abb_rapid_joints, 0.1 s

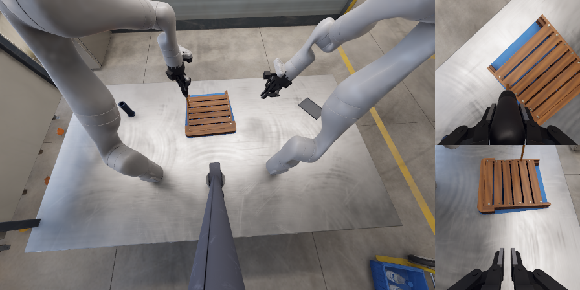R joints -17 17 -4 117 -28 56 121, 402 -283 192, 0 43 -90, 100 0 0, 10. L joints 30 23 9 97 -5 57 21, 475 144 206, 4 -3 -100, -65 -76 0, 35. Camera -104 -3 800, 36 -2 -93, -6 -100 0
T_ROB_R: MoveAbsJ [-17.3,17.2,-4.2,116.6,-28.4,55.8,121.4], vmax, fine, tool0;
T_ROB_R: g_MoveTo 10.0;
T_ROB_L: MoveAbsJ [30.0,23.4,8.8,96.9,-4.8,57.1,21.4], vmax, fine, tool0;
T_ROB_L: g_MoveTo 35.5;

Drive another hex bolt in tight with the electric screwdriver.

T_ROB_R: g_MoveTo 9.4;
T_ROB_L: MoveAbsJ [30.0,23.5,8.8,97.9,-4.9,55.7,21.5], vmax, fine, tool0;
T_ROB_L: g_MoveTo 23.5;
